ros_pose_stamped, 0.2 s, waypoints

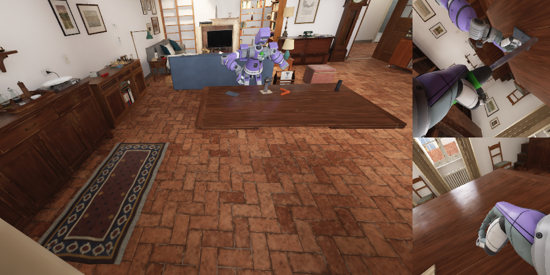R 663 -216 871, 35 66 -66, 80 -58 -16, 0, tips 18 41 106, 19 54 107, 6 45 63, -10 43 56. L 641 -67 1121, 96 -25 -10, 26 96 8, 0, tips 14 -39 123, 18 -47 124, 6 -40 76, -10 -38 73. Base. Camera 2652 -482 1571, -80 -9 -59, -7 100 -5
right_pose: {position: {x: 0.6626, y: -0.2159, z: 0.8709}, orientation: {x: -0.826, y: -0.385, z: -0.329, w: 0.248}}
right_gripper: {position: 0.0000}
right_thumb: {thumb_x: 0.0178, thumb_y: 0.0413, thumb_z: 0.1057}
right_index: {index_x: 0.0189, index_y: 0.0540, index_z: 0.1071}
right_middle: {middle_x: 0.0064, middle_y: 0.0447, middle_z: 0.0635}
right_ring: {ring_x: -0.0100, ring_y: 0.0427, ring_z: 0.0564}
left_pose: {position: {x: 0.6405, y: -0.0671, z: 1.1210}, orientation: {x: 0.122, y: 0.732, z: -0.060, w: 0.668}}
left_gripper: {position: 0.0000}
left_thumb: {thumb_x: 0.0140, thumb_y: -0.0393, thumb_z: 0.1229}
left_index: {index_x: 0.0176, index_y: -0.0471, index_z: 0.1243}
left_middle: {middle_x: 0.0060, middle_y: -0.0400, middle_z: 0.0760}
left_ring: {ring_x: -0.0096, ring_y: -0.0384, ring_z: 0.0733}
base: {forward: 0.0000, left: 0.0000, turn_left: 0.000}

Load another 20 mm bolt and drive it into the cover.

right_pose: {position: {x: 0.6523, y: -0.1939, z: 0.8801}, orientation: {x: -0.779, y: -0.412, z: -0.374, w: 0.291}}
right_thumb: {thumb_x: 0.0181, thumb_y: 0.0446, thumb_z: 0.1038}
right_index: {index_x: 0.0194, index_y: 0.0506, index_z: 0.1054}
right_middle: {middle_x: 0.0064, middle_y: 0.0442, middle_z: 0.0644}
right_ring: {ring_x: -0.0100, ring_y: 0.0420, ring_z: 0.0571}
left_pose: {position: {x: 0.6400, y: -0.0672, z: 1.1219}, orientation: {x: 0.127, y: 0.732, z: -0.065, w: 0.666}}
left_thumb: {thumb_x: 0.0227, thumb_y: -0.0653, thumb_z: 0.1109}
left_index: {index_x: 0.0224, index_y: -0.0225, index_z: 0.1108}
left_middle: {middle_x: 0.0063, middle_y: -0.0415, middle_z: 0.0720}
left_ring: {ring_x: -0.0097, ring_y: -0.0405, ring_z: 0.0660}
base: {forward: 0.0004, left: 0.0007, turn_left: 0.000}
